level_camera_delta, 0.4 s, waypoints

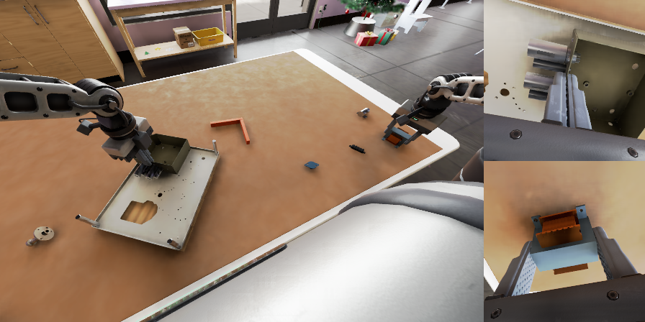R 573 443 438, 17 98 13, -60 0 80, 61. L -279 403 293, 0 100 0, 22 0 97, 0. Base. Head -25 54. Camera 1234, 0 81 59, 100 0 0

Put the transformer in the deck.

R501500499499500501486 L500502500501501499514 B500500500 E501500
